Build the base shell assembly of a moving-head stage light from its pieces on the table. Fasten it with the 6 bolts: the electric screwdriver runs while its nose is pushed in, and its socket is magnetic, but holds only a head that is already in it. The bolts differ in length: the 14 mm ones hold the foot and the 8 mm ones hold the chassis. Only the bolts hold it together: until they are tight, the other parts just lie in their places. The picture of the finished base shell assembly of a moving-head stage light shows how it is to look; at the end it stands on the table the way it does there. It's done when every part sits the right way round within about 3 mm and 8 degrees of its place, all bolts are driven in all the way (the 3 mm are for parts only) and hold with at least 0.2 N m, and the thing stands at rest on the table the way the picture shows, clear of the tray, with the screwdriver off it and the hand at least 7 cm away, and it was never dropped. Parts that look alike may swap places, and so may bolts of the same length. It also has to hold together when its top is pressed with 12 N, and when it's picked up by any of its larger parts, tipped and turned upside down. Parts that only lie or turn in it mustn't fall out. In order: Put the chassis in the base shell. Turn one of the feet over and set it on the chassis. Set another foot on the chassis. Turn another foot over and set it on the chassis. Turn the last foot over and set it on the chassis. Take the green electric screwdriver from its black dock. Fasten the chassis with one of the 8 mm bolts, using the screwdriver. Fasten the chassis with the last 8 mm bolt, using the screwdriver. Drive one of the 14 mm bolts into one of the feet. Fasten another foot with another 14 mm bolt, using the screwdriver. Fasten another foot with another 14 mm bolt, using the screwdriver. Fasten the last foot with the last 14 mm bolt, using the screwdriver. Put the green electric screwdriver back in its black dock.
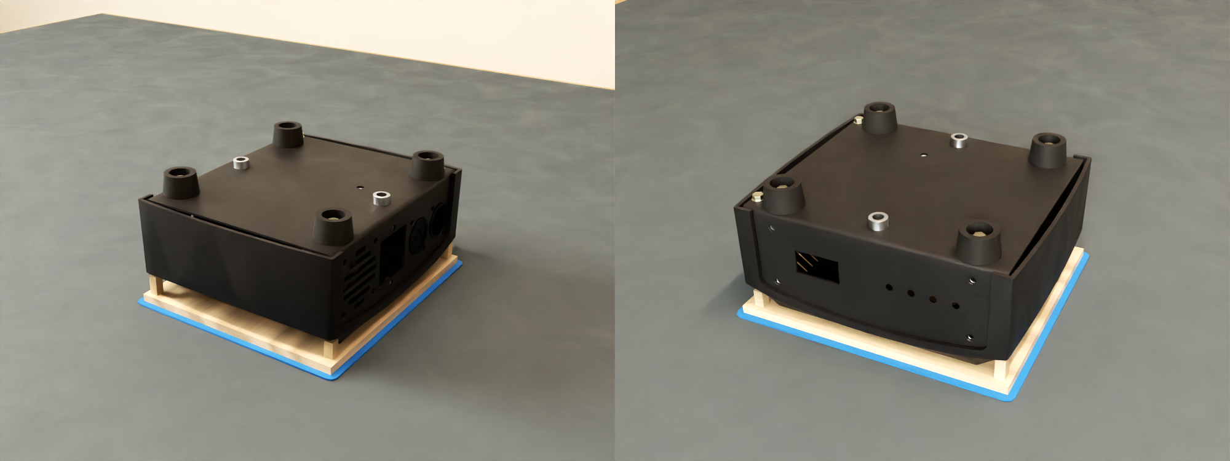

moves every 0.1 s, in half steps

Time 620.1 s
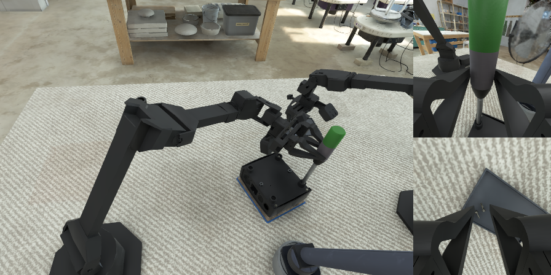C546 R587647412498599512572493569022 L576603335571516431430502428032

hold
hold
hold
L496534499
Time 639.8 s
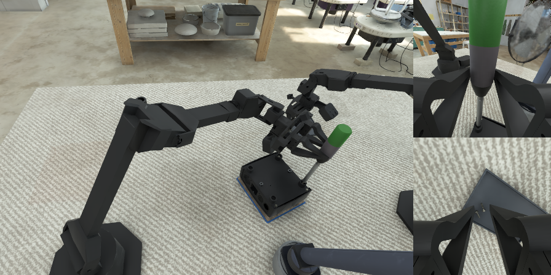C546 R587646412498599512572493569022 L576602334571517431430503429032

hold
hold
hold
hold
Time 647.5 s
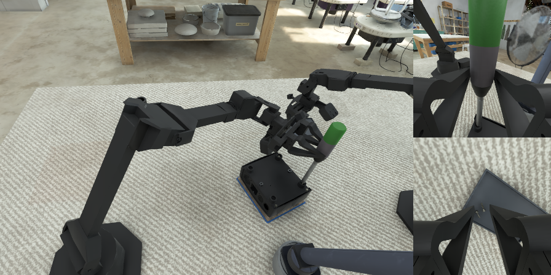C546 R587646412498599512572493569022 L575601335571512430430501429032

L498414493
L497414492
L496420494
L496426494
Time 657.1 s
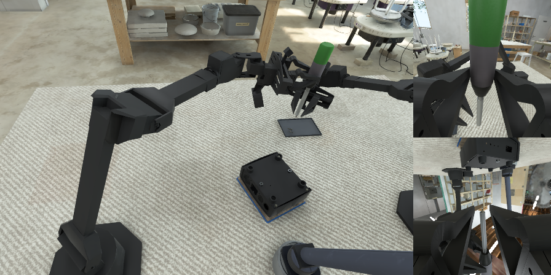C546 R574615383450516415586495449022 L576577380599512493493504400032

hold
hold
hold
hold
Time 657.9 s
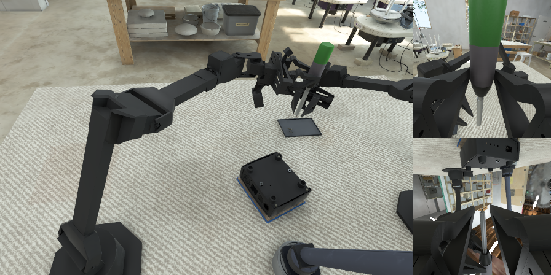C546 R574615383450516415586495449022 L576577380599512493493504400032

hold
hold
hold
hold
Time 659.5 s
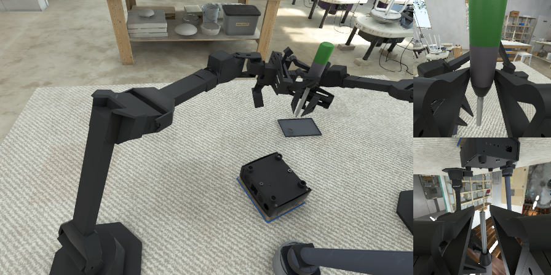C546 R574615383450516415586495449022 L576577380599512494493504400032

R496470494
R494474489500500506493
R489484483495500509500
R487486478490500509491
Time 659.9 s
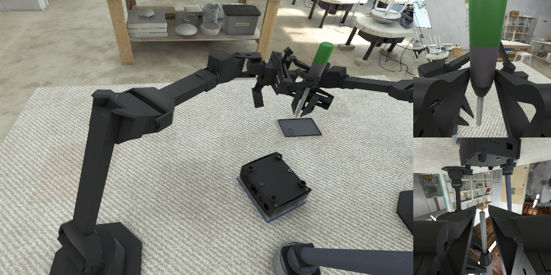C546 R574615382450514415586495449018 L576577380599512494493504400032

R485476473491498512500
R485468473496500511500
R488466476
R490468481503500510497
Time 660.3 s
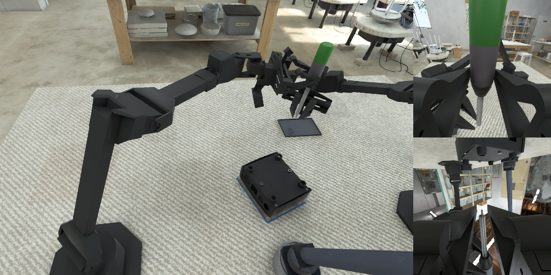C546 R572615379450508414586495449016 L576577380599512494493504400032

R491464484505500508507
R492464486
R492464486
hold
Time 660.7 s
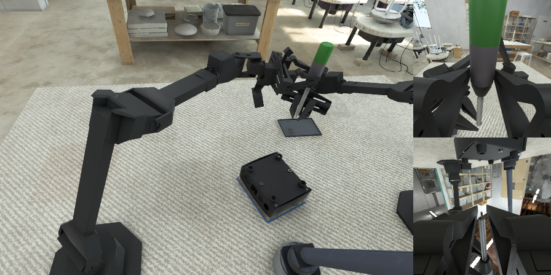C546 R571615377450507414586495449013 L576577380599512494493504400032

hold
hold
hold
hold
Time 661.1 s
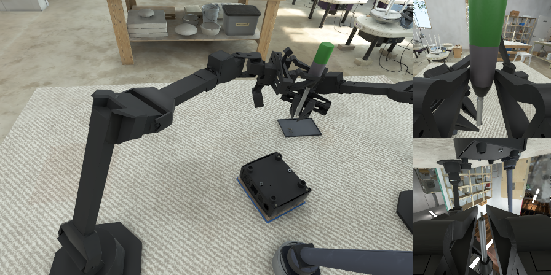C546 R571615376450507414586495449013 L576577380599512494493504400032

hold
hold
hold
hold
hold
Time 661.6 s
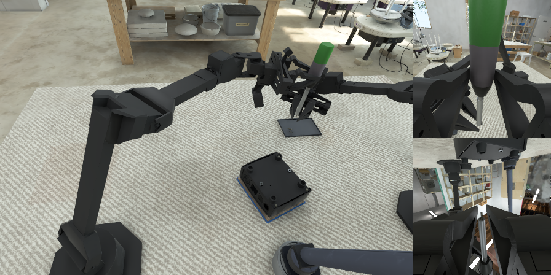C546 R571615376450507414586495449013 L576577380599512494493504400032

hold
hold
hold
hold
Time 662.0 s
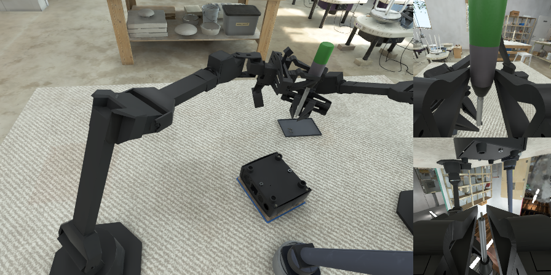C546 R571615376450507414586495449013 L576577380599512494493504400032

hold
L496464499
R497468497506500507487
hold
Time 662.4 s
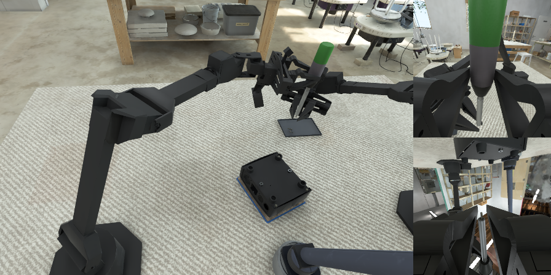C546 R571614376450507414586495449011 L576577380599512494493504400032

hold
hold
hold
hold
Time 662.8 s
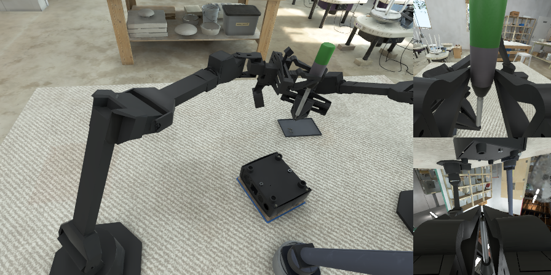C546 R570615376450507414586494449003 L576577379599512494493503400031

hold
hold
hold
hold
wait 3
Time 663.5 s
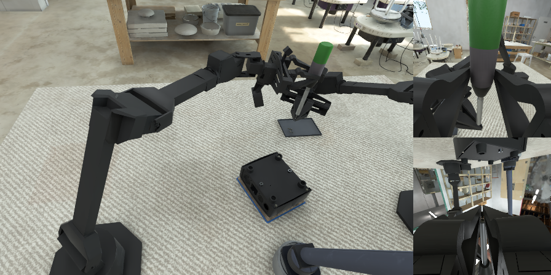C546 R570615376450508414586495450002 L576577380599511494494504400032

hold
hold
hold
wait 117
R500468500503502508514
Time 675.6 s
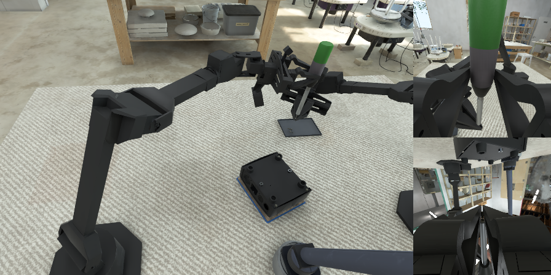C546 R570614376450508414586495450002 L576577380599511494494504400032

R498468499504500506512
R499468497506500507500
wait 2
R500476500505500504500
R503488508503500503504
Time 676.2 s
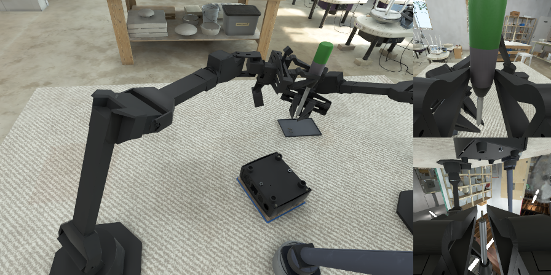C546 R570614376450507414586495450015 L576577380599512494494504400032

R508492518
R515492527501500503503
R520492538502500501500
R523492541
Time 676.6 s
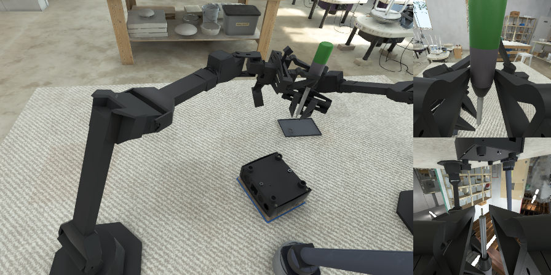C546 R572615379450507414586495450021 L576577380599512494494504400032

R519490535
R513490527
R508490518
R505490510503500503504
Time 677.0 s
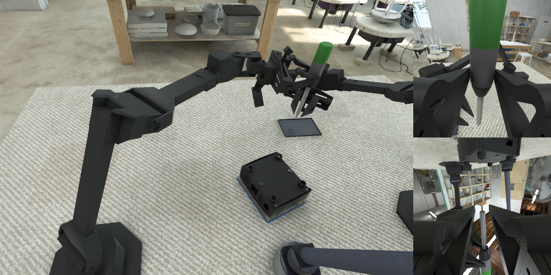C546 R574615383450508414586495450021 L576577380599512494494504400032

R502488505
hold
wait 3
R501488503503500503503
R501488503503500503503
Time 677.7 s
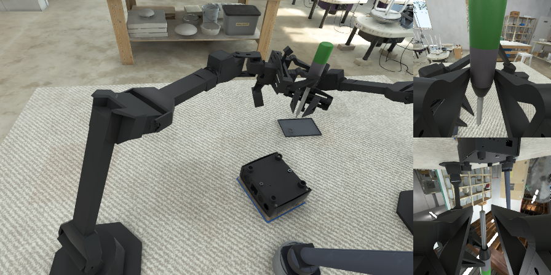C546 R575615383450508414586495450028 L576577380599512494494504400032

R501488503503500503495
hold
hold
hold
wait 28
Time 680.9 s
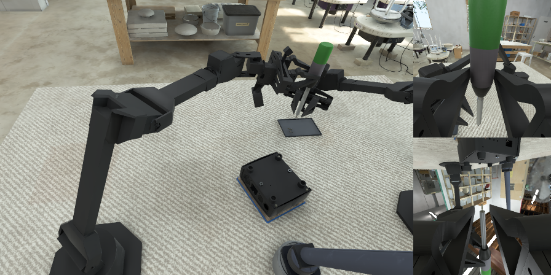C546 R575615383450508414586495450022 L576577380599512494494504400032

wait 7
R500486504503500503505
R503486508
R506484513503500503507
R512468520503504503500
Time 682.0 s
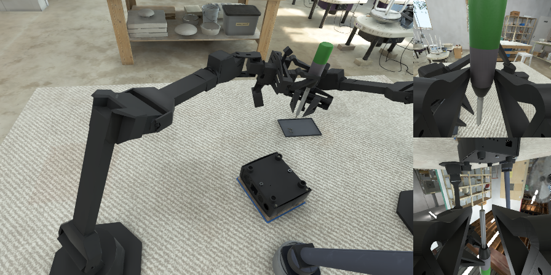C546 R575615384450508414586495450029 L576577380599512494494504400032

R517450524505510504509
R521424523507520503500
R521396517512528502509
R520368504514538501500
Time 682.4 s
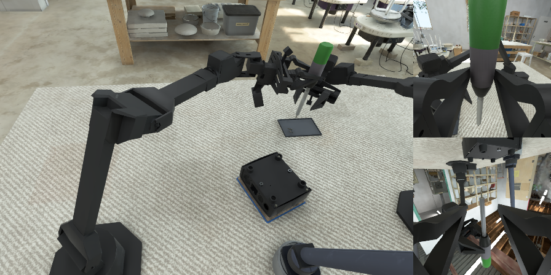C546 R578608387442510419581494441047 L576577380599512494494504400032

R516354491515546499507
R513346484514550497500
R509342482514554497503
R509342482514554497500
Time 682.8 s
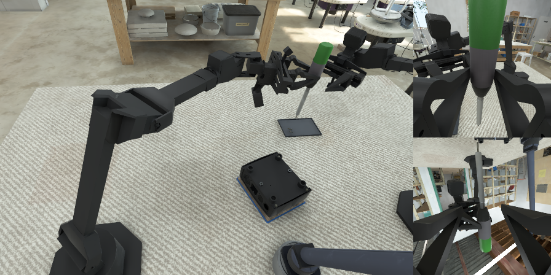C546 R579590386425516435565494424056 L576577380599512494494504400032

R512346481516554498500
R510354480516550498500
R510368480515544499500
R507390483515534499500
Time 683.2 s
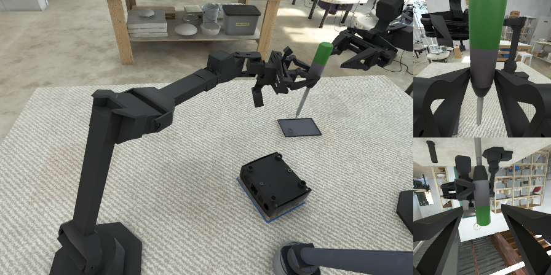C546 R580568384410523463538497407056 L576577380599512494494504400032

R505412483514524501500
R501436486512514502500
hold
hold
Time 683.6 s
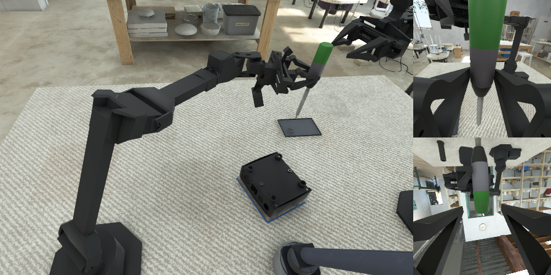C546 R580562383408526471530499405056 L576577380599512494494504400032

hold
hold
hold
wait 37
R502474490504500506503
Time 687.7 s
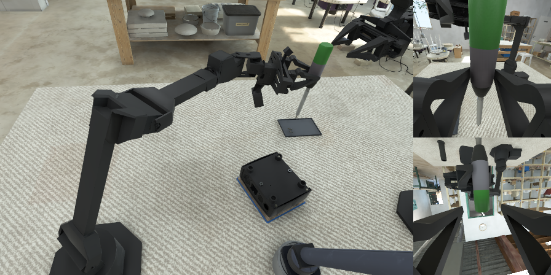C546 R580562383408526471530499405056 L576577380599512494494504400032

R493486491502500505500
R482498491499500504495
R469504486
R459506484499500504491
